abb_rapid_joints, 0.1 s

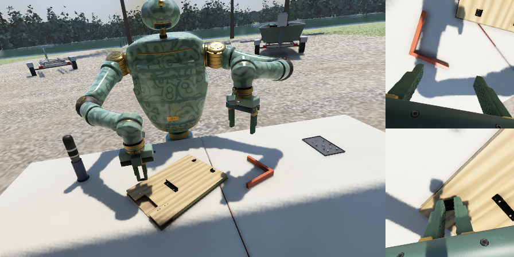R joints 75 17 -76 75 101 -110 -101, 545 -81 56, -1 -1 -100, -21 98 0, 15. L joints 76 60 -62 115 127 -126 -131, 450 300 183, 0 0 -100, -73 -69 0, 81. Torso joints 281. Base. Camera 1155 159 534, -90 -5 -44, -2 100 -9
T_ROB_R: MoveAbsJ [74.9,16.6,-75.8,75.4,101.1,-109.7,-101.1], vmax, fine, tool0;
T_ROB_R: g_MoveTo 15.2;
T_ROB_L: MoveAbsJ [75.5,60.4,-61.6,114.9,126.8,-126.3,-130.9], vmax, fine, tool0;
T_ROB_L: g_MoveTo 80.9;
Set_torso [280.6];
Set_base [0.0,0.0,0.0];

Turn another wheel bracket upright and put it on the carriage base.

T_ROB_R: MoveAbsJ [74.9,13.1,-73.9,70.3,99.5,-110.3,-124.1], vmax, fine, tool0;
T_ROB_R: g_MoveTo 0.0;
T_ROB_L: MoveAbsJ [75.5,60.5,-61.5,114.9,126.9,-126.3,-130.9], vmax, fine, tool0;
